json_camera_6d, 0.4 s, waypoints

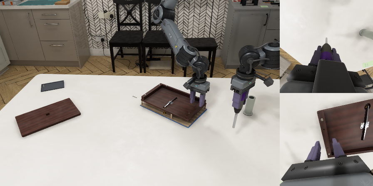R 290 45 1231, 5 84 54, -76 -32 57, 40. L 411 41 1006, 4 84 54, 79 -36 50, 35. Base. Camera 812, -5 -84 -54
{"right": {"position": [0.290, 0.045, 1.231], "rotation": [-0.653, 0.436, -0.620, -0.756, -0.323, 0.569], "gripper": 0.040}, "left": {"position": [0.411, 0.041, 1.006], "rotation": [-0.618, -0.401, 0.676, 0.785, -0.360, 0.504], "gripper": 0.035}, "base": [0.000, 0.000, 0.000]}

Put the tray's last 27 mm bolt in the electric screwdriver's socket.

{"right": {"position": [0.287, -0.002, 1.200], "rotation": [-0.653, 0.435, -0.620, -0.756, -0.323, 0.570], "gripper": 0.040}, "left": {"position": [0.408, -0.006, 0.976], "rotation": [-0.617, -0.403, 0.675, 0.786, -0.362, 0.502], "gripper": 0.025}, "base": [0.000, 0.000, 0.000]}
